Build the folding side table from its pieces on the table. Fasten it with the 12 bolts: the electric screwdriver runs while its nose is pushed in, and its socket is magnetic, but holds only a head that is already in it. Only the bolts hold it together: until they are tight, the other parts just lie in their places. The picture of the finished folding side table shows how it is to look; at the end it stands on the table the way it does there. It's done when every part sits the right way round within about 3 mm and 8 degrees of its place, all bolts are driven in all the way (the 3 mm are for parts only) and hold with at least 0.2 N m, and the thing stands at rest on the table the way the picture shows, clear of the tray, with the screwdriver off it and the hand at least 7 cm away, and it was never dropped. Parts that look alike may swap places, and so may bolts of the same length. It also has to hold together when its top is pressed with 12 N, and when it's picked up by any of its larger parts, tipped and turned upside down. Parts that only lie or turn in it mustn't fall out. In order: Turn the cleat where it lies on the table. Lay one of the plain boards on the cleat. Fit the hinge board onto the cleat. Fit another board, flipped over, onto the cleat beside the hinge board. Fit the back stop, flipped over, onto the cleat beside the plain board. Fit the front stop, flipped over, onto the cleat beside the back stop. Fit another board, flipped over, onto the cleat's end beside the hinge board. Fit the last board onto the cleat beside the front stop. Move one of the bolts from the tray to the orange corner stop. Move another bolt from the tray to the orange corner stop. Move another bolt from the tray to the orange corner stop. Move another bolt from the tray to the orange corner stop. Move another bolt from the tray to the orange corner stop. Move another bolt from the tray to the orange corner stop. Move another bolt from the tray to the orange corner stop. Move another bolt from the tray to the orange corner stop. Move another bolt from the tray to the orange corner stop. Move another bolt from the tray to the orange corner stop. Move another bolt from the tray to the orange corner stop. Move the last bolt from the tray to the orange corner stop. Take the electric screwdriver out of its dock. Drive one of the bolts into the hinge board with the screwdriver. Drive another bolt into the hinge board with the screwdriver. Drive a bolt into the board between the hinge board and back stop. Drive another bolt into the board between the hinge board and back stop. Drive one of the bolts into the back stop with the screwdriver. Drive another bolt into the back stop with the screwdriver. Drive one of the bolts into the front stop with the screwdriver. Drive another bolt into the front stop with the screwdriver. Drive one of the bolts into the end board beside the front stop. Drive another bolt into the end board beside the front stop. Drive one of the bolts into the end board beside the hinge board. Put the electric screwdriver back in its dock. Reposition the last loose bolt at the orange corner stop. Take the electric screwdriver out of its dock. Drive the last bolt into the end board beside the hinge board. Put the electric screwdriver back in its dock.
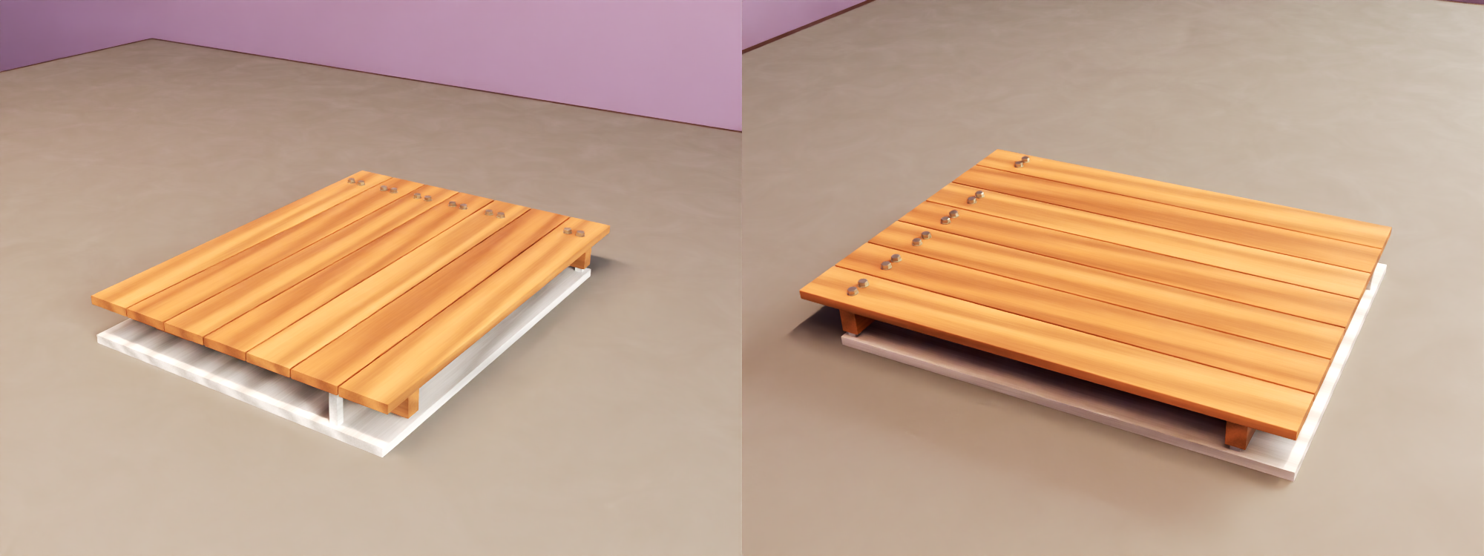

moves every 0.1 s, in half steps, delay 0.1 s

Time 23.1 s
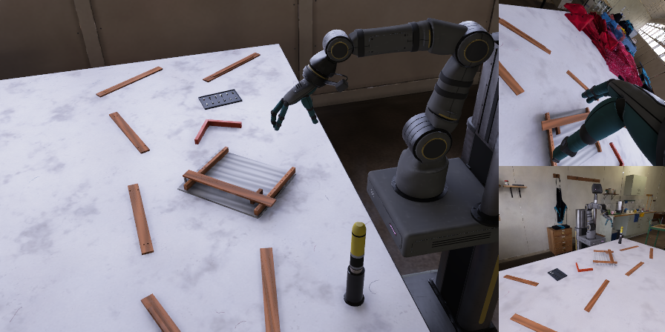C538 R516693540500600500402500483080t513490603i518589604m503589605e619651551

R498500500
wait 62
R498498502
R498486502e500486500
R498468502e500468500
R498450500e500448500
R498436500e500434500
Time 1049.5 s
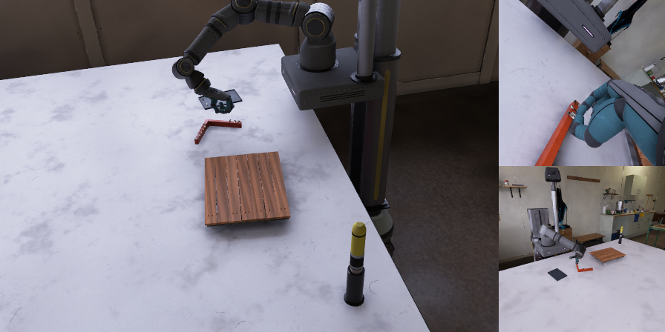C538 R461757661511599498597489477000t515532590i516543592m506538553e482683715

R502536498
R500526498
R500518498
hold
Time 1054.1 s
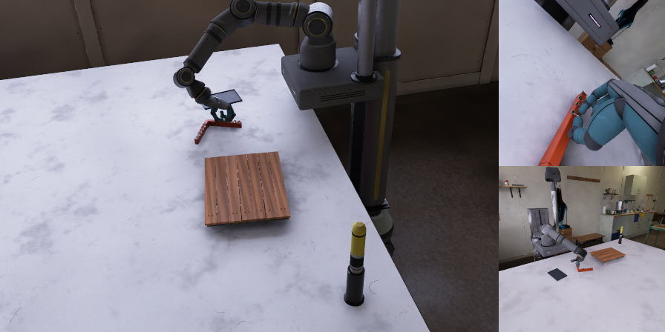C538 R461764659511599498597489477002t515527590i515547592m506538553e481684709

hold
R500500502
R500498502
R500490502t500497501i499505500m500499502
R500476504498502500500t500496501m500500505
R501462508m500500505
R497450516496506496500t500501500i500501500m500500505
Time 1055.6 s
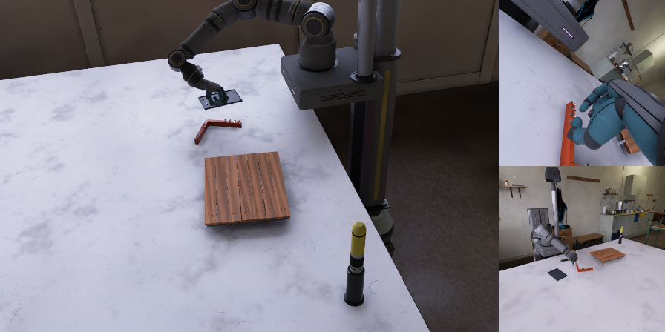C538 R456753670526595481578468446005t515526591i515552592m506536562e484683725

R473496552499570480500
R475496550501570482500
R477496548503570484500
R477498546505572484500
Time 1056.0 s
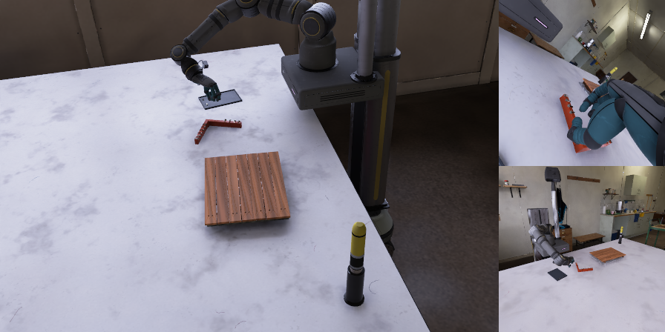C538 R452752677527592471553461425005t515526591i515552592m506536562e487683733

R479500544507572485500
R481502541509572487500
R483502539511570489500
R483502539511570489500
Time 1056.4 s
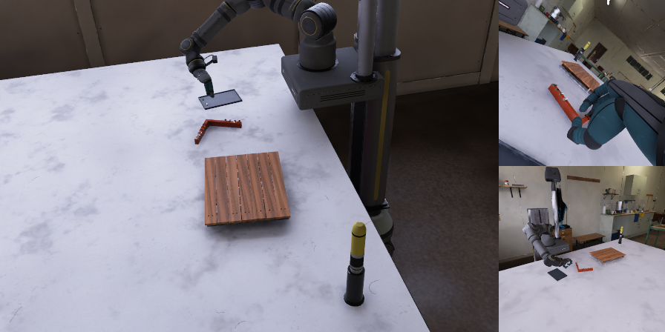C538 R448752684521591464513461409005t515526591i515552592m506536562e496677745

R483502539511570489500
R482504537513570489500
R484504535513570491500
R484504533513570491500
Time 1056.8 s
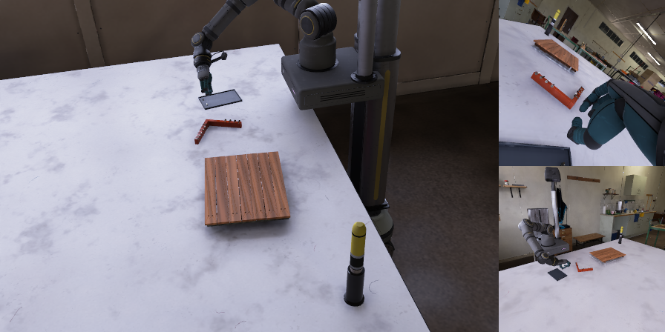C538 R445753690513592464476468408005t515526591i515552592m506536562e503671750

R484502533513570491500
R484502531513568491500
R484502531515568491500
R482506531515570491500
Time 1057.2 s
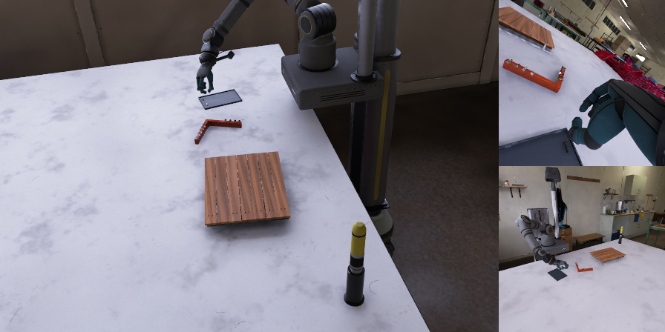C538 R443753694506594467446475419005t515526591i515552592m506536562e508666752

R482510531513568491500
R484516529511564491500
R488520525509554491500
R491520519508540493500
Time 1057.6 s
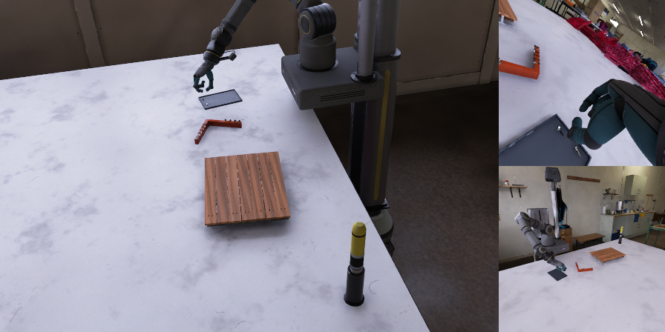C538 R440755699499596473418484446005t515526591i515552592m506536562e513662753

R495518510506526496500
hold
R498506502
hold
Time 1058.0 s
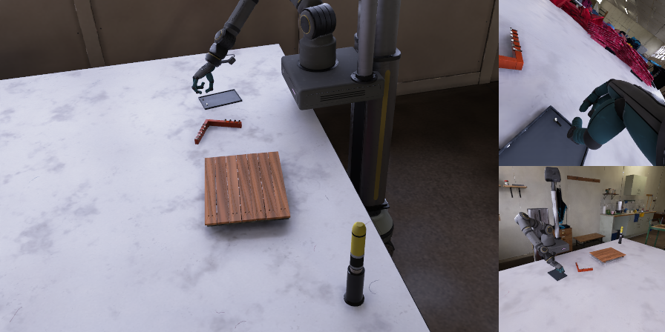C538 R439758701498597476410488458005t515526591i515552592m506536562e513663753

hold
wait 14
R500504498
R502510496500504500500
R505520490500506500500
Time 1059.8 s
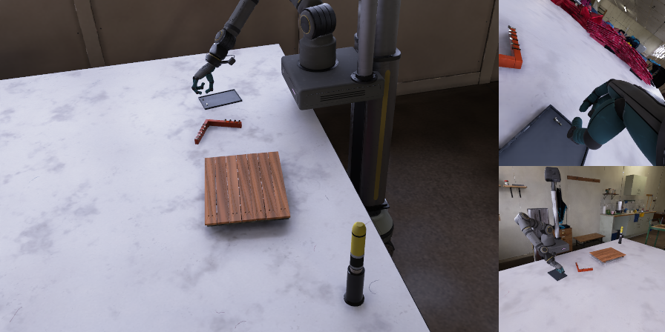C538 R439758701498597476410488458005t515526591i515552592m506536562e513664754

R509534485500512500500
R511542481500514500500
R509542483
R505536488500508500500
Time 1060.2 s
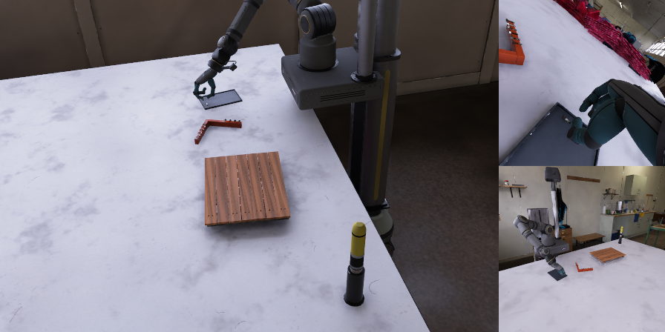C538 R440763699497597477408488463005t515526591i515552592m506536562e513668756

R504526494
R502518498
hold
hold
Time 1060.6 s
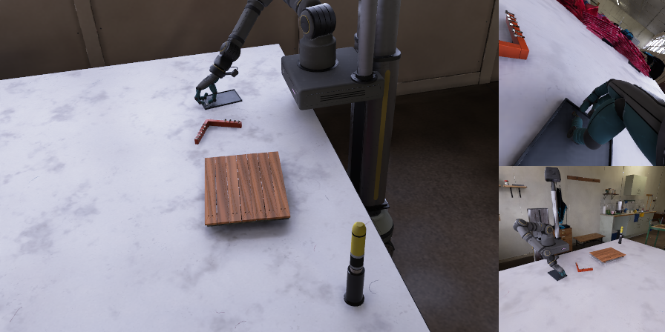C538 R441767698496597477407488466005t515526591i515552592m506536562e512675759

hold
hold
hold
hold
Rt500501499
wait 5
R498502500t500499501
Rt500503500i501495500
Rt500504500
Rt500504500i500496500
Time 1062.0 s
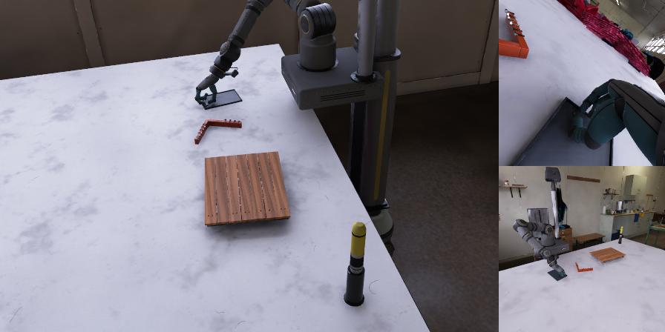C538 R441768698496597477407488466001t515529590i516549591m506536562e512675759

R500500500t500503500i500495500
Rt500503500
Rt500503500i501496500
R500500500t500503500
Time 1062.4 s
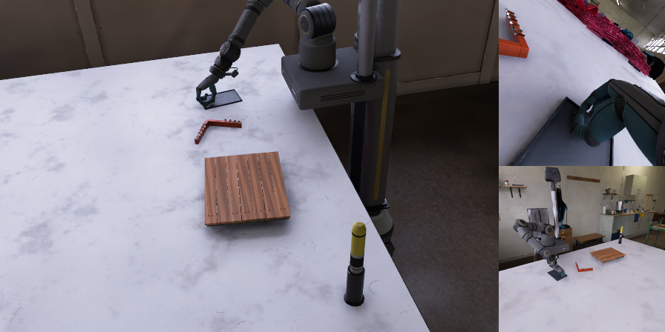C538 R441768698496597477407488466000t515532590i516544592m506536562e512675759

R500502500t500500499i500499499
Rt500502498i500497498m500500499
R500504500t500503497i500495497m500500497
hold
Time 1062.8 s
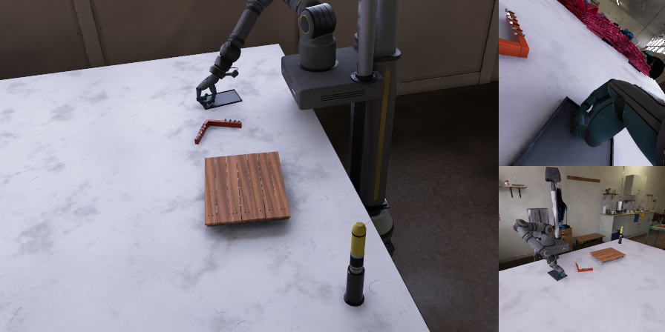C538 R441768698496597477407488466000t515533590i516544592m506536561e512675759

Rt501504498m500500497
Ri501496498m500500497
hold
Rm500500497
hold
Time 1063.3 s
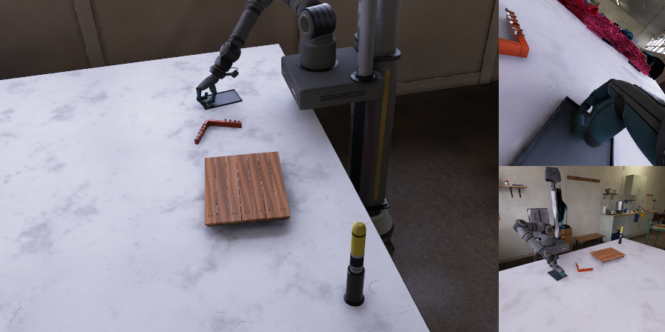C538 R441768698496597477407488466000t515532590i516543591m506536557e512676759

Rm500500497
hold
Rm500501498
hold
Rm500501499e485474479
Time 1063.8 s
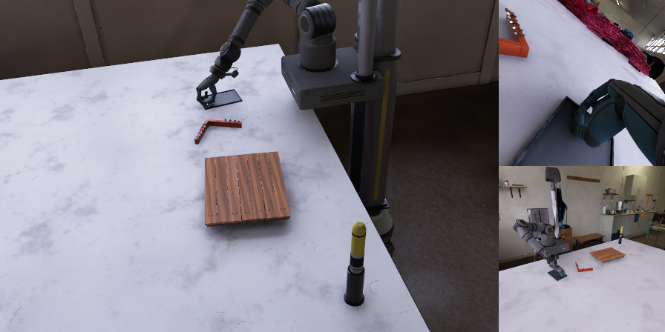C538 R441768698496597477407488466000t515532590i516543591m506537553e512676759

hold
hold
R500500500
R498498500
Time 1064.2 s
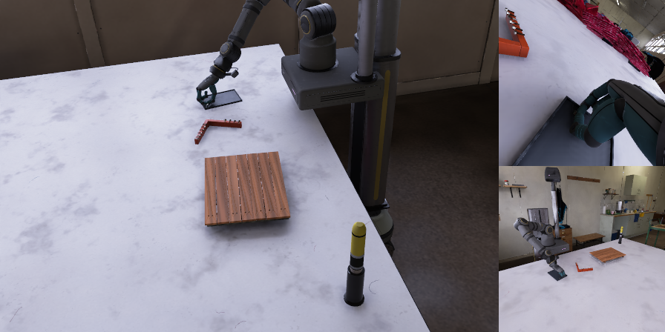C538 R441768698496597477407488466000t515532590i516543591m506538552e510672756

R498492500
R498478500
R500462500
R500454500
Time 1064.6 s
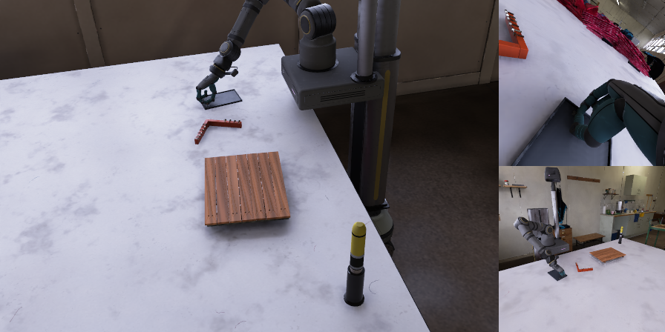C538 R441766698496597477407488466000t515532590i516543591m506538552e510671756

R500456498
R500468498
hold
R500492500498500500500
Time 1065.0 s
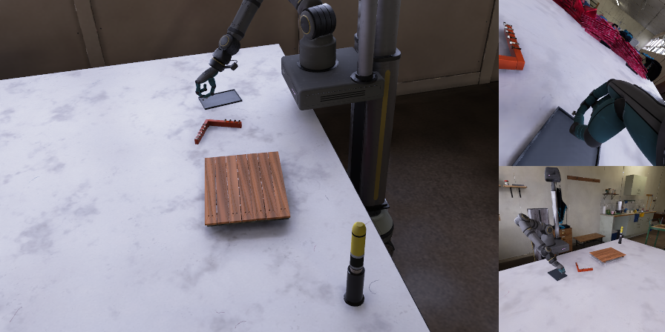C538 R441760698496597477407488466000t515532590i516543591m506538552e512665754

hold
hold
hold
hold
hold
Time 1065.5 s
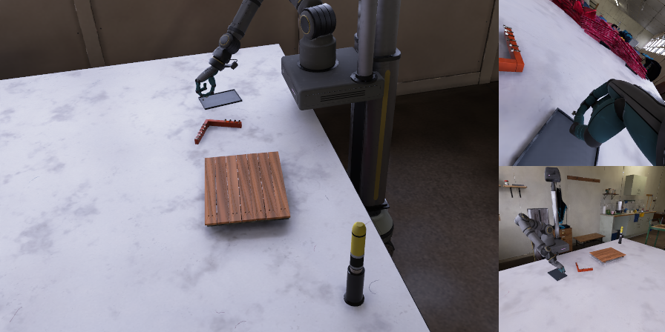C538 R441760698496597476407488466000t515532590i516543591m506538552e513665754

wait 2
R500496496502494500500
R501488492504486498500
R503476484508472497500
R504462476510456495500
R508460469514442493500
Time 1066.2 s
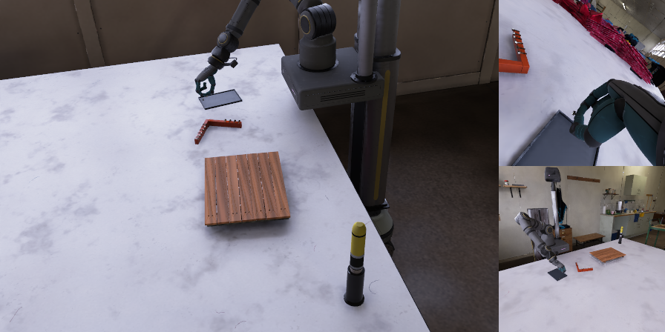C538 R441757696500598479411490455000t515532590i516543591m506538552e512661751

R512466465514434493500
R514478463514430495500
R516488463512428495500
R516494463512428497500
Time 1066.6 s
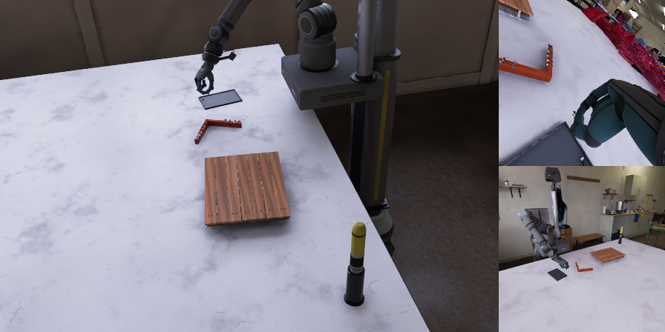C538 R443753692508599486429496429000t515532590i516543592m506538552e509656745

R515498461510426497500
R515498461508426499500
R513500461506426500500
R513500461504426500500
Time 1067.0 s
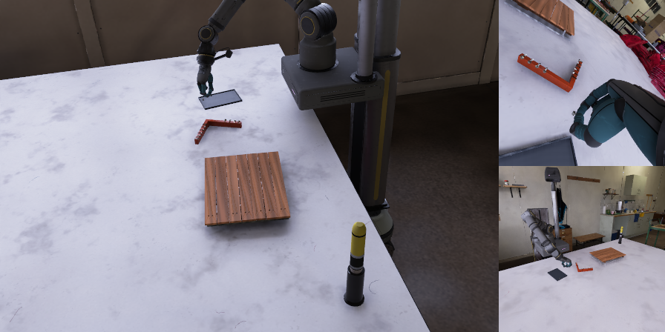C538 R446752686512599495462500407000t515532590i516543591m506538552e504658741

R513500461504428502500
R513500461502428502500
R515500461500428502500
R516500463498426502500
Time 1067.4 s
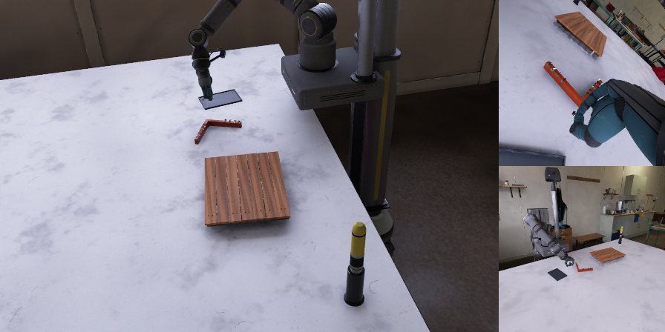C538 R448752680512599503505502400000t515532590i516543591m506538552e496664736

R516500463496426502500
R514500465494426500500
R514500463494428500500
R514500463492428501500
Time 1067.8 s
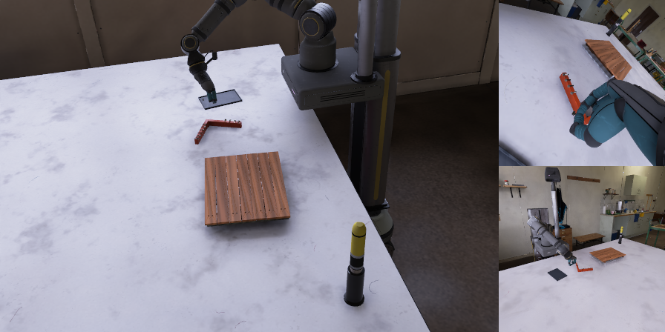C538 R450752674509599504543500410000t515532590i516543591m506538552e490669731

R516500463492428501500
R516498463490428499500
R516498465490428499500
R516496465488428497500
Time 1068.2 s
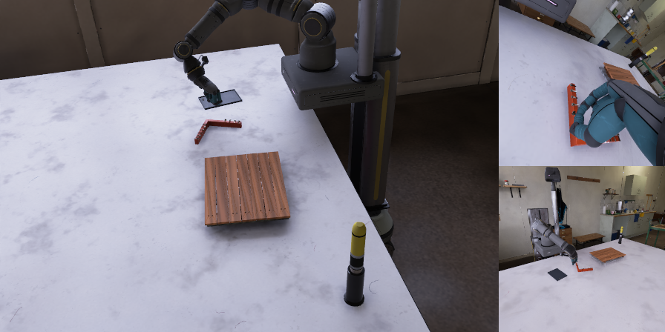C538 R452752669508600502574496433000t515532590i516543591m506538552e485675723

R516496465488428497500
R514498467488432497500
R512504469488440497500
R510510477492456497500
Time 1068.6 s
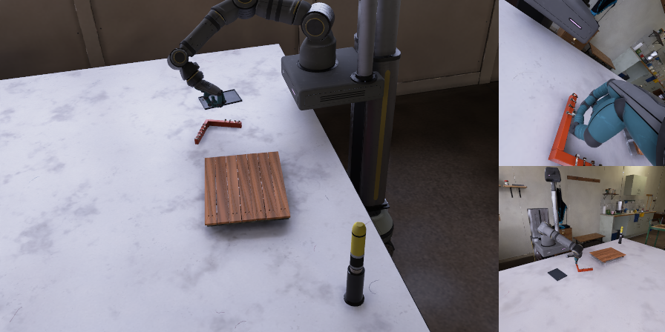C538 R455752663509600499593491465000t515532590i516543591m506538552e482680715

R507512485494472496500
R504510494498486498500
hold
hold
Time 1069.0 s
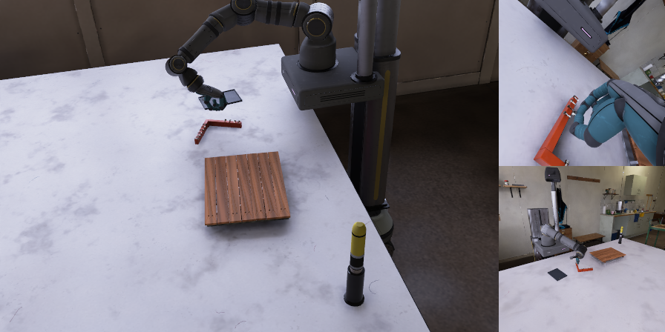C538 R455754661511599497597489477000t515532590i516543591m506538552e481682711

hold
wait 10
R502504502t501504499
R502512502
R504524502
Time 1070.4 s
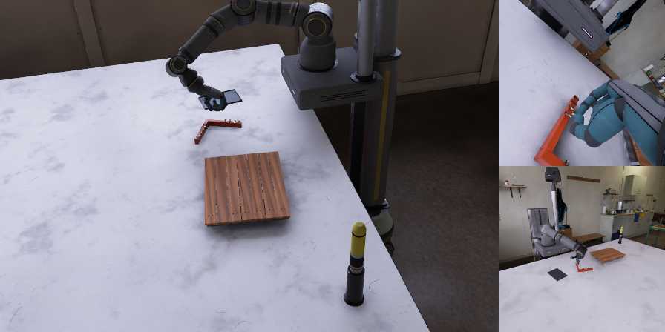C538 R456754661511599498597489477000t515533590i516543592m506538552e481683711

R504536502
R504540500
R502540500
R500532500
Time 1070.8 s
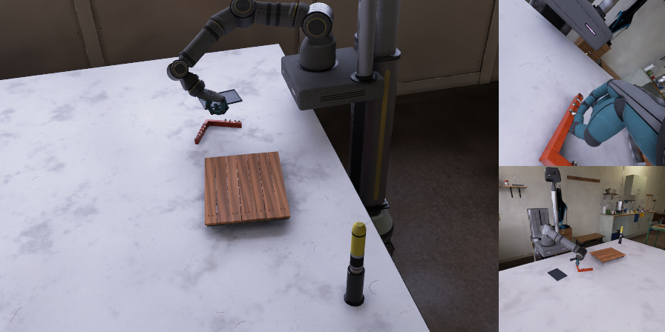C538 R456759661511599498597489477000t516533591i516543592m506538552e481685710

R500522500
R500514500
hold
hold
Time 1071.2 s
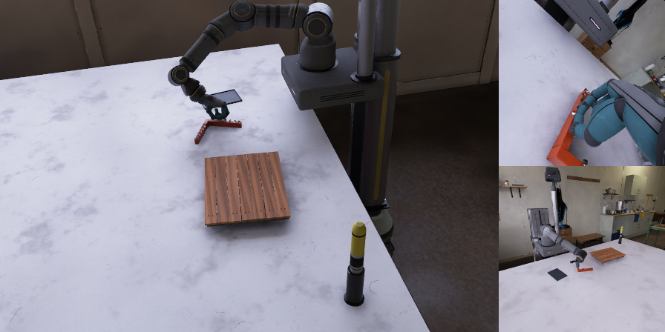C538 R456763661511599498597489477000t516533591i516543592m506538552e480687710

hold
hold
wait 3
Rt500504498
hold
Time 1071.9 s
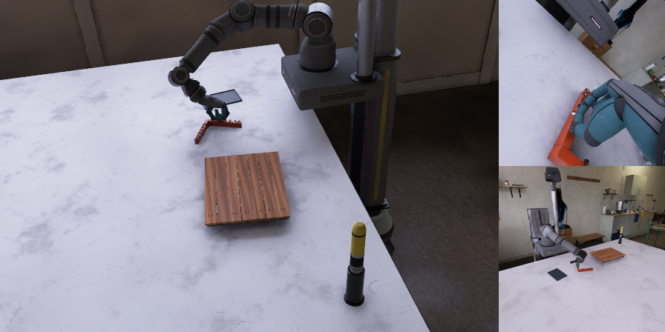C538 R456763661511599498597489477000t516533591i516543592m506538552e480687710

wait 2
R500500502
hold
R500502502
R500502500
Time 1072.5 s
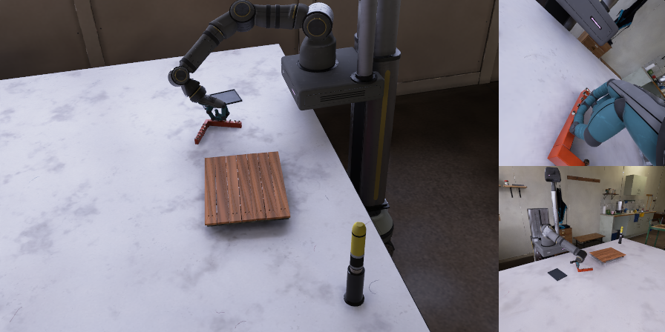C538 R456763661511599498597489477000t515533591i516543592m506538552e480687710

R500502498
R500502496
hold
R498500494
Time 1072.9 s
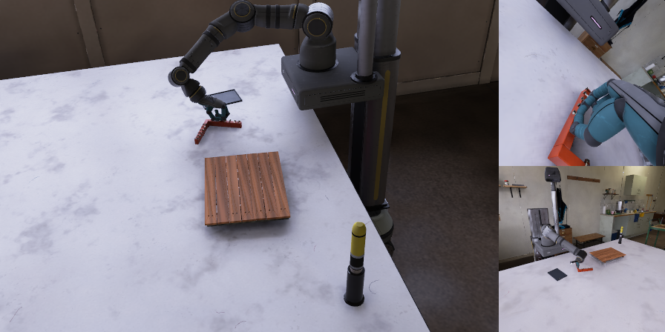C538 R456764661511599498597489477000t515533590i516543592m506538552e480688709

R498500494
hold
hold
Rt500503498i500497498
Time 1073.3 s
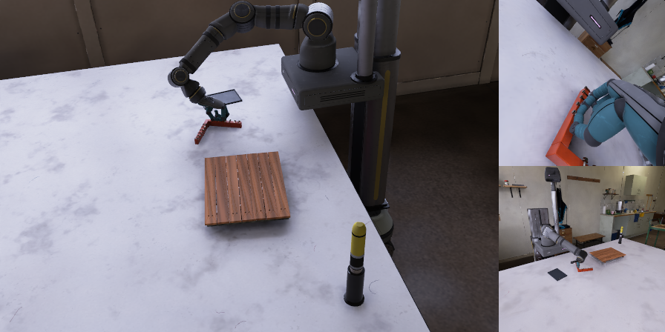C538 R456764660511599498597489477000t516533591i516543592m506538552e480688709

Rt500501500i500499500
Rt500499500i500501500
Rt500498500
Rt500497500i500502500
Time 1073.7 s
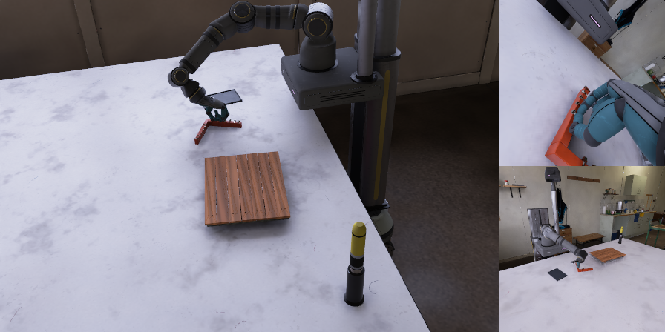C538 R456764660511599498597489477000t516532590i516544592m506538552e480688709

Rt500497500i500503500
Rt500496500i500503500
Rt500496501
hold
Rt500497501
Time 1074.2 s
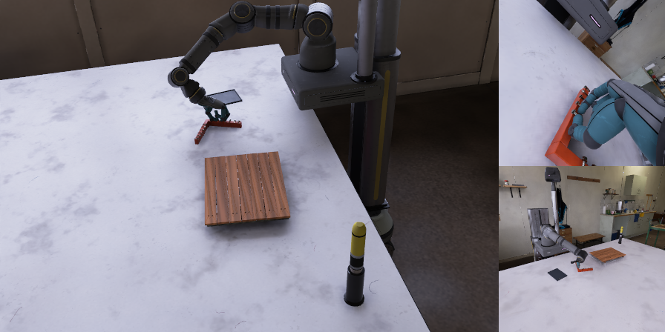C538 R456764660511599498597489477001t516528590i516547592m506538552e480688709

Rt499497501
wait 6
Re502474476
hold
Rt500499502
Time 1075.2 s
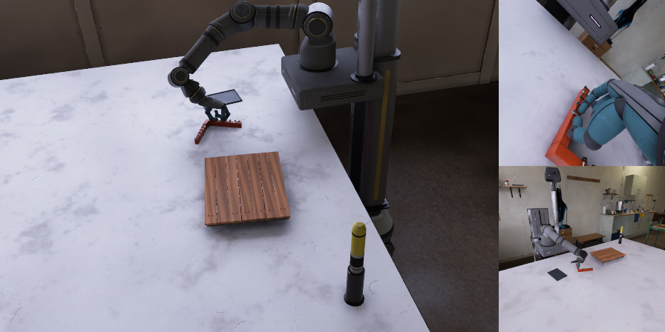C538 R456764660511599498597489477002t515527590i516547592m506538552e480687708

hold
hold
R500500500
R502496500500498500500i500501500
R502486502t500496501i499505500m500499504
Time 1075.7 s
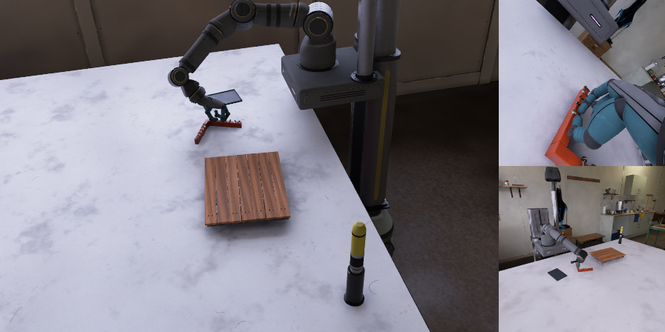C538 R456764660511599498597489477002t515528591i516547592m506538552e480684706

R502474506t499495501m500498506
R501458514t499498500i499503500m500499507
R498448524502502500500t500502499m500500505
R487450543506504500500t500503499m499501504
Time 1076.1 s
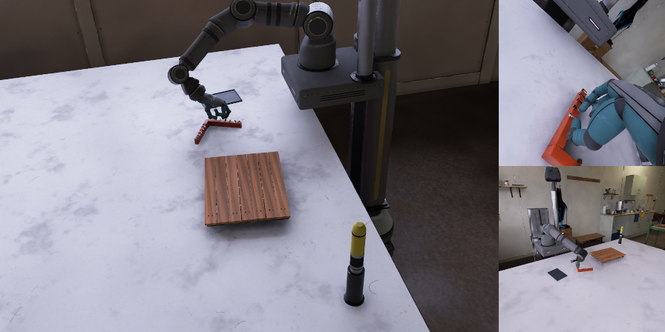C538 R456761661510599498597489477007t515524592i515552592m506536558e481682707

R472462566512508497500
R460478587516510497500
R451490602520512499500m500500501
R447498610520514503500
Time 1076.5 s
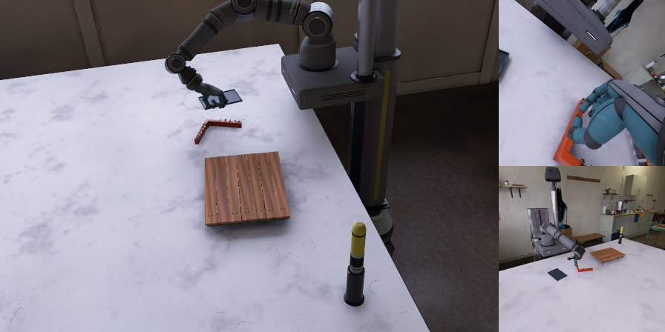C538 R452754671511599503596490473005t515527591i515552592m505537562e482679711

R444500614523514508500
R442502616521514513500
R442504616521512519500
R445510610519510521500
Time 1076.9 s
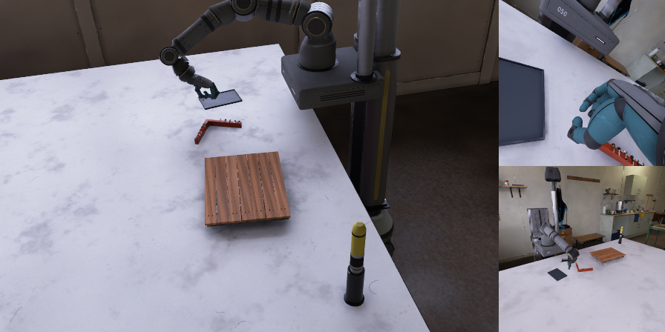C538 R445754686509599512594495466004t515527591i515552592m505536562e482680713

R451514600517508521500
R461518575513504517500
R473518550511502511500
R486512525
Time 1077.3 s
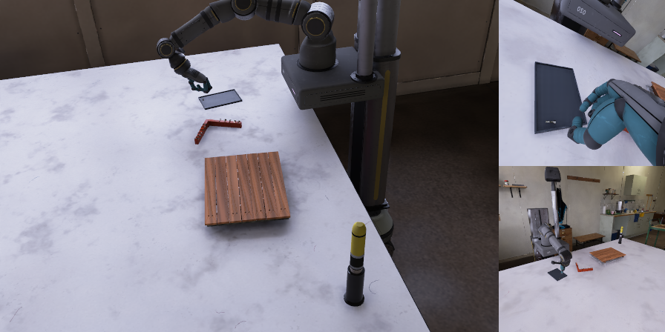C538 R436756703499598521592509461004t515527591i515552592m505536562e482681717

hold
R498502504
hold
hold
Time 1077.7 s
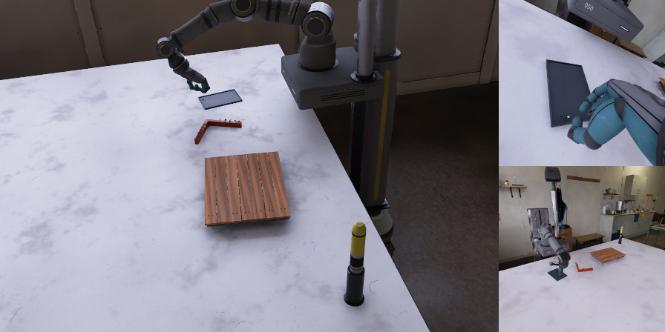C538 R435758706497597524592512462004t515527591i515552592m505536562e482682716

R500500500
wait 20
R500500500500504500500t500504500i501495500
R500502502498512500500
R500504502496524502500t500504500i501495500
R498506502494540502500t500503500i500495500
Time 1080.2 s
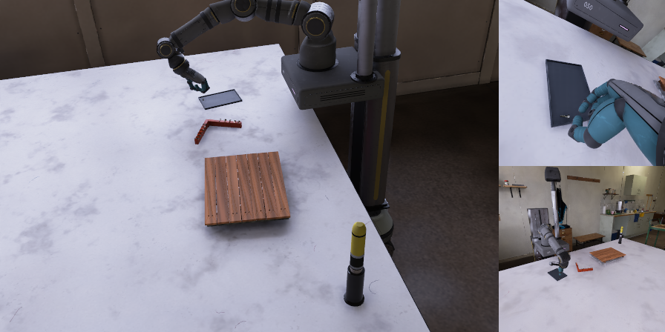C538 R435758706498597523590512459000t515530591i516548592m505536562e482682717

R498504502494554500500t500503500i500495500
R498504504492566499500t500503499
R498502504492570499500t500504499
R496502506492572497500t500501499i500498499
